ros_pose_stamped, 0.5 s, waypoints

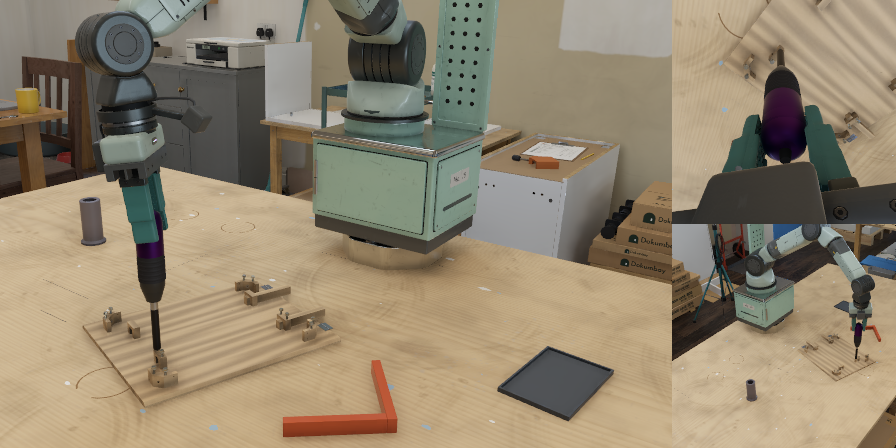R 563 -31 199, -6 11 -99, -83 -55 -1, 35. Camera 1094 614 485, -78 -53 -33, -57 82 2
pose: {position: {x: 0.5629, y: -0.0311, z: 0.1994}, orientation: {x: -0.879, y: 0.472, z: 0.052, w: 0.033}}
gripper: {position: 0.0345}

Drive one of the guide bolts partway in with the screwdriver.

pose: {position: {x: 0.5359, y: -0.0487, z: 0.1972}, orientation: {x: -0.878, y: 0.465, z: 0.007, w: 0.111}}
gripper: {position: 0.0000}
